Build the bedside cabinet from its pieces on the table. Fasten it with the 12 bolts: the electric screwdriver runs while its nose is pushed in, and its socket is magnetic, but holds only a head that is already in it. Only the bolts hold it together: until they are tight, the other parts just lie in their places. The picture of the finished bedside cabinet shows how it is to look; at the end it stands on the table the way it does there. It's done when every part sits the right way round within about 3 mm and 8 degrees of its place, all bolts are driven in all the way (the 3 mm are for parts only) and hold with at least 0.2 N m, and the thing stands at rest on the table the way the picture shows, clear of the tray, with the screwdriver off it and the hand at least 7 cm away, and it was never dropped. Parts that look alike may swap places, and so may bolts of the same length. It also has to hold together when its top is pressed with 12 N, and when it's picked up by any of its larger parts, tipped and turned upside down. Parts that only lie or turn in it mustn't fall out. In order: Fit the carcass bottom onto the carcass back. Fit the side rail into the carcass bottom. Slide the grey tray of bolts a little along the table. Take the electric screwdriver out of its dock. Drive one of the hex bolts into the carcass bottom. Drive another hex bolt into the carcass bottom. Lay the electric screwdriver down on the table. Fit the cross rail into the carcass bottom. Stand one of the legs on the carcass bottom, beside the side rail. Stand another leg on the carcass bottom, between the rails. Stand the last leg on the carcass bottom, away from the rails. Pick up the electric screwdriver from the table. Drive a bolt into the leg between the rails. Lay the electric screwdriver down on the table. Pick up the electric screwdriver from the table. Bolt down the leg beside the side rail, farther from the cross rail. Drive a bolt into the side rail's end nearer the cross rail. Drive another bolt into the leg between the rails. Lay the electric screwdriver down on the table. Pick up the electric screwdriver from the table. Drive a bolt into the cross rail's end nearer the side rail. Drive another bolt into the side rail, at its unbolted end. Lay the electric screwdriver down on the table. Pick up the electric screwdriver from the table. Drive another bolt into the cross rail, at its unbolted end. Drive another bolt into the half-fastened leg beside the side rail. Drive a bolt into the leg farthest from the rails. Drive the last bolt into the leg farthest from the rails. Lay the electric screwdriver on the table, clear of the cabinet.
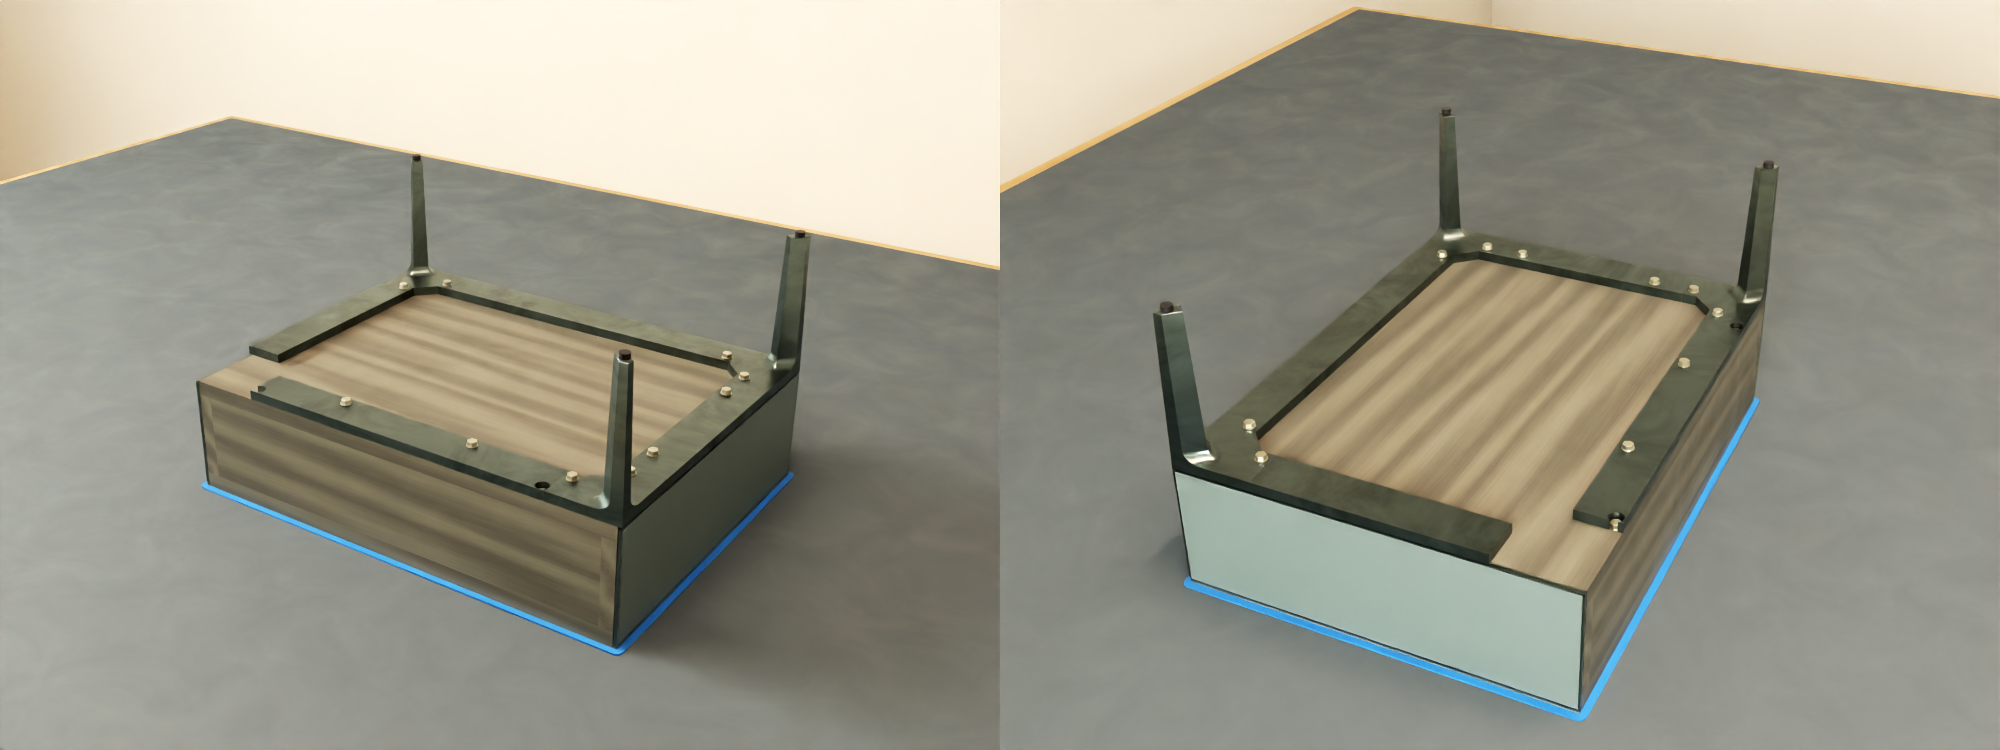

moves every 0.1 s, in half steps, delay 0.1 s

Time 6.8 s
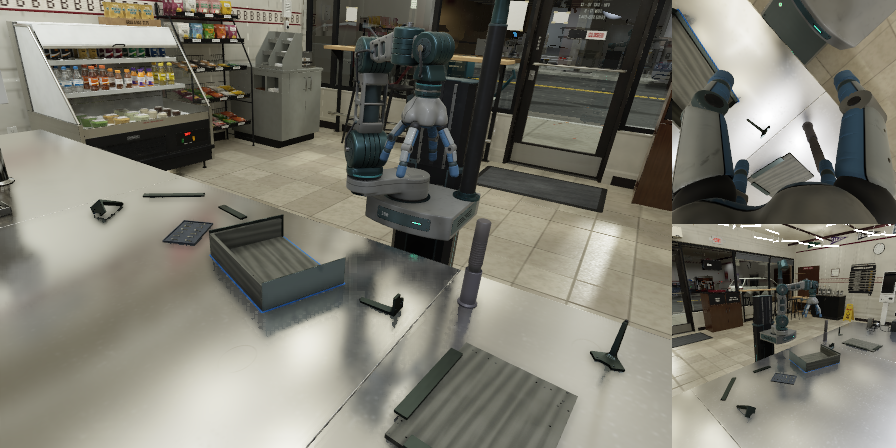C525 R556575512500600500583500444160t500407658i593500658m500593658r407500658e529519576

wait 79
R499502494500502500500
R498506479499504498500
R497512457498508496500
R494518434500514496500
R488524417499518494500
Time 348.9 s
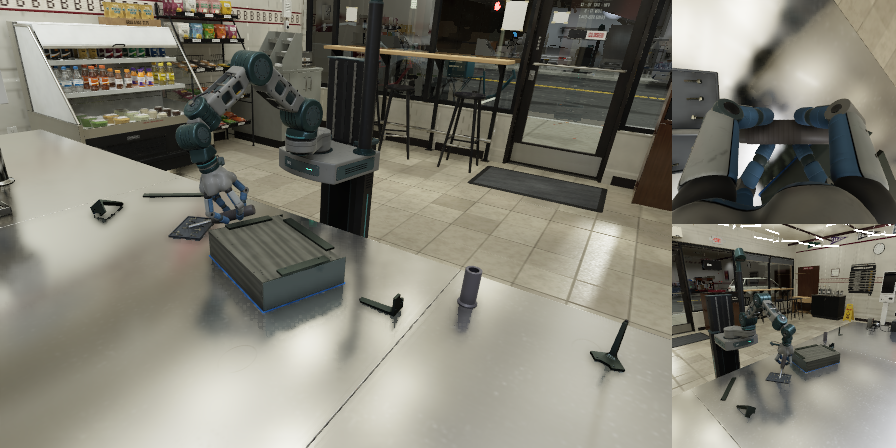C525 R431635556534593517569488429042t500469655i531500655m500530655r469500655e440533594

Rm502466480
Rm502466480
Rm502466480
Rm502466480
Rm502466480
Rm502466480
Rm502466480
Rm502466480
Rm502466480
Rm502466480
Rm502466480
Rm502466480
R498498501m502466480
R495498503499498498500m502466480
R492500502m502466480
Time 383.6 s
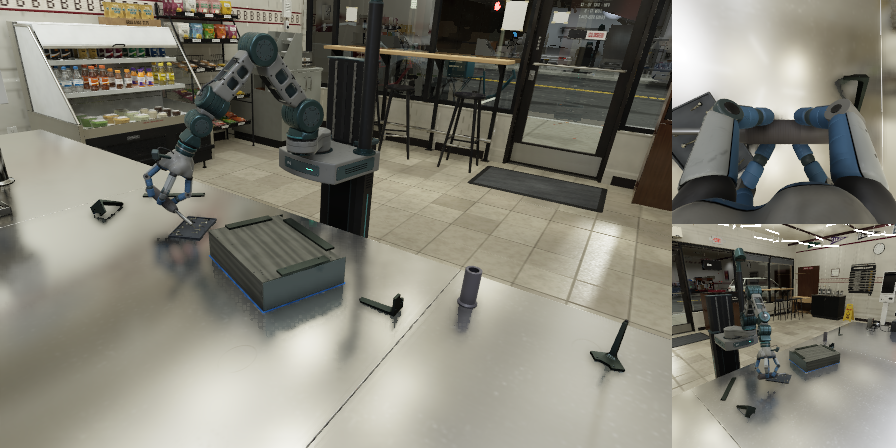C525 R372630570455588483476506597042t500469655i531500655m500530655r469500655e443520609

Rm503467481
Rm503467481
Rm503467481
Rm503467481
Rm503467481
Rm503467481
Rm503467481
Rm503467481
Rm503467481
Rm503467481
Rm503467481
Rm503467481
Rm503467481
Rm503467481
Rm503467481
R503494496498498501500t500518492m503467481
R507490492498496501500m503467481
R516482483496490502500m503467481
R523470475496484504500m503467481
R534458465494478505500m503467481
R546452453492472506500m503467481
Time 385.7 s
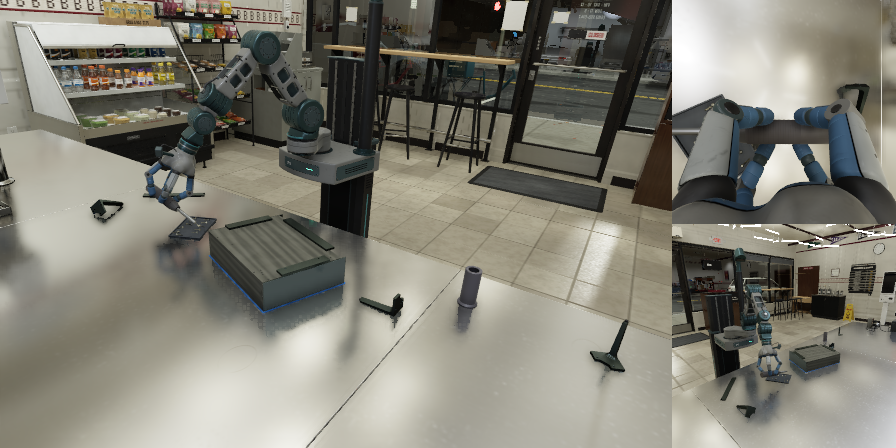C525 R375626566454586478469508595042t500469655i531500655m500530655r469500655e446518610

R553446445494466510500m503467481
R556440441493464513500m503467481
R562440440490464512500m503467481
R567444438489464514500m503467481
R567446433488464517500m503467481
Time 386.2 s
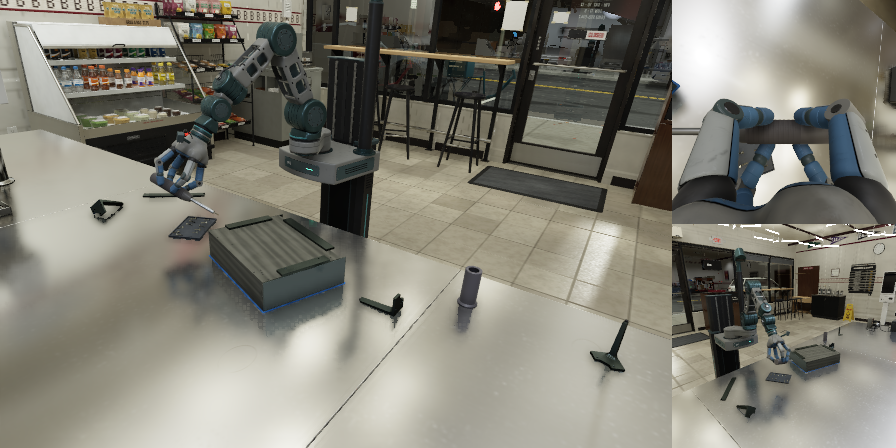C525 R391610549456579457439509579042t500469655i531500655m500530655r469500655e460511615

R566450431488464517500m503467481
R565452432489466519500m503467481
R564452435490466521500m503467481
R569456432488466521500m503467481
R564460430487466522500m503467481
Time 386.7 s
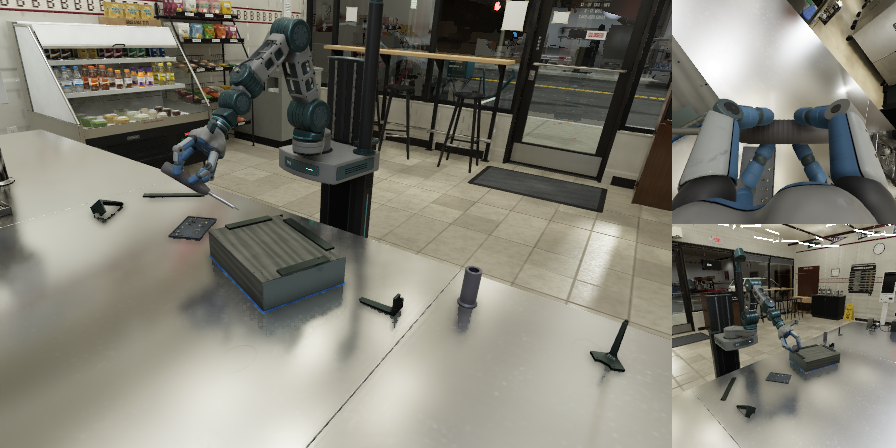C525 R408597530461566436416502554042t500469655i531500655m500530655r469500655e469509617

R563464424486466525500m503467481
R561466421487468527500m503467481
R564470421485470528500m503467481
R568474426483470529500m503467481
R567480429482472531500m503467481
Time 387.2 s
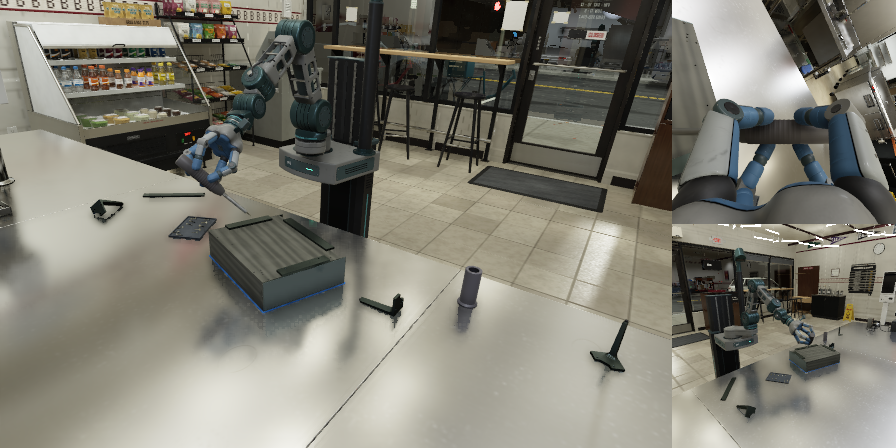C525 R425588508468548418405484527042t500469655i531500655m500530655r469500655e471511610

R565482423483472533500m503467481
R566486421483474533500m503467481
R568488421481476534500m503467481
R572492424479476535500m503467481
R571496422479478535500m503467481
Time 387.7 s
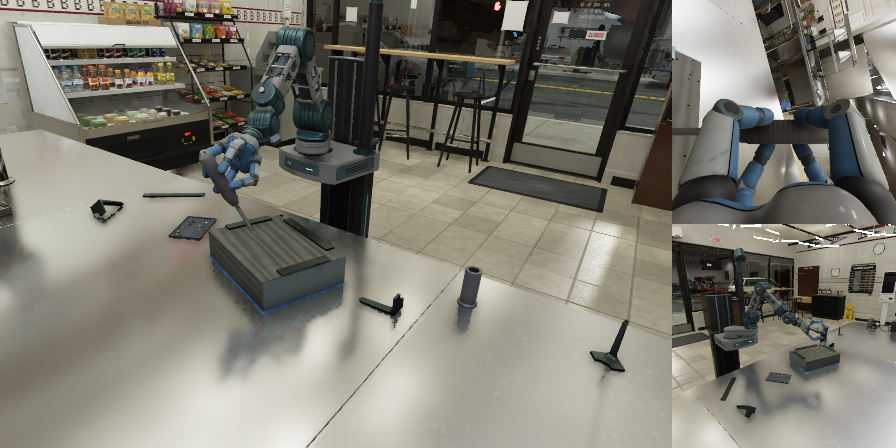C525 R444584487478525406410457509042t500469655i531500655m500530655r469500655e473518596

R566502425479480535500m503467481
R561506434480484532500m503467481
R549512446484488526500m503467481
R539514461487490520500m503467481
R522512476491494513500m503467481
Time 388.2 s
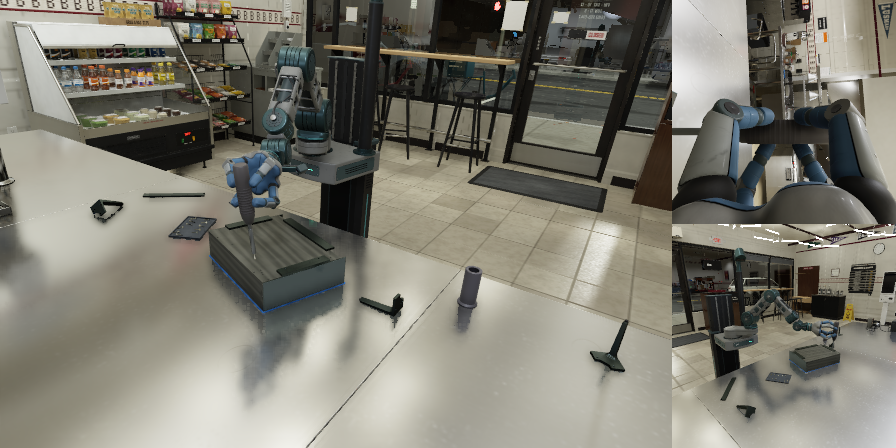C525 R459585470488506401424435505042t500469655i531500655m500530655r469500655e475529584

R506510490495496507500m503467481
R501504497m503467481
Rm503467481
Rm503467481
Rm503467481
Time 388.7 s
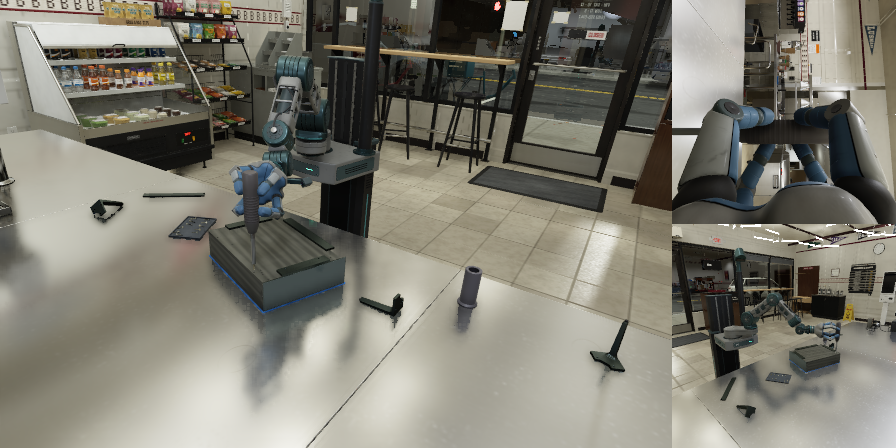C525 R462587466491501400428430505042t500469655i531500655m500530655r469500655e474534580

Rm503467481
Rm503467481
Rm503467481
Rm503467481
Rm503467481
Rm503467481
Rm503467481
Rm503467481
R498502505m503467481
R497506508m503467481
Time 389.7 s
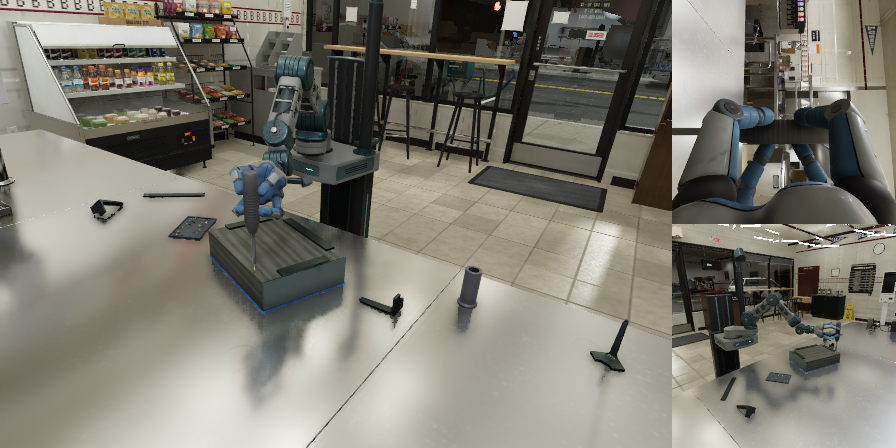C525 R462587466491501400428431505042t500469655i531500655m500530655r469500655e474534580

R499508507m503467481
R499508503m503467481
R501508502m503467481
R498508501m503467481
R501506502m503467481
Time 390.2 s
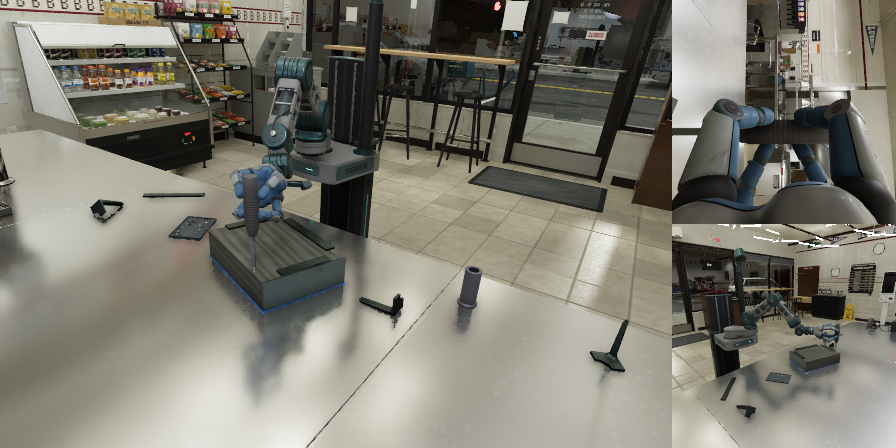C525 R462589467491501400428430505042t500469655i531500655m500530655r469500655e473535580

R501504502m503467481
R501504502m503467481
R501506502m503467481
R500508500m503467481
R500508500m503467481
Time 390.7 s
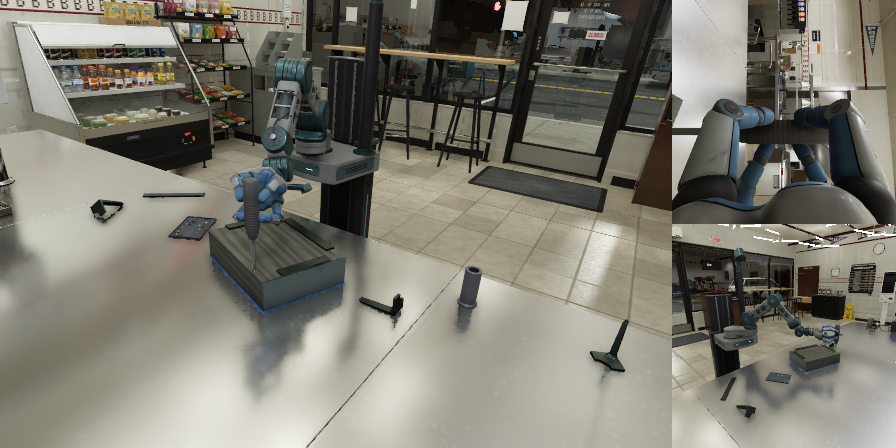C525 R462591467491501400428430506042t500469655i531500655m500530655r469500655e473536579

R500506500m503467481
R500498500m503467481
Rm503467481
Rm503467481
Rm503467481
Rm503467481
Rm503467481
R501500502m503467481
R501502502m503467481
R501506502m503467481
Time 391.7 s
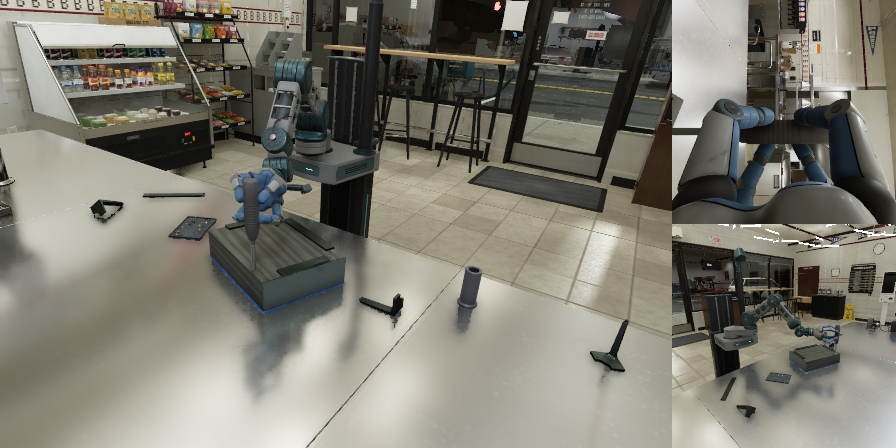C525 R462592467491501400428430505042t500469655i531500655m500530655r469500655e473536579

R500508500m503467481
R500508500m503467481
R500508500m503467481
R500510500m503467481
Rm503467481
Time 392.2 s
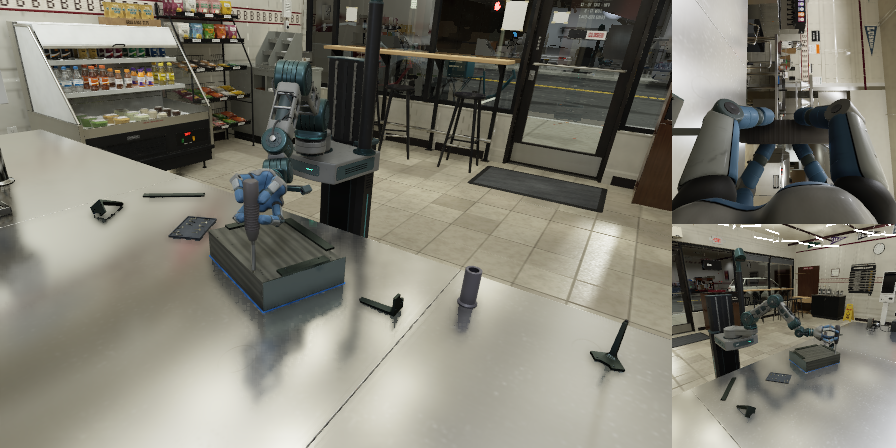C525 R462592467491501400429430506042t500469655i531500655m500530655r469500655e473537578

Rm503467481
R501510502m503467481
Rm503467481
R500510500m503467481
Rm503467481
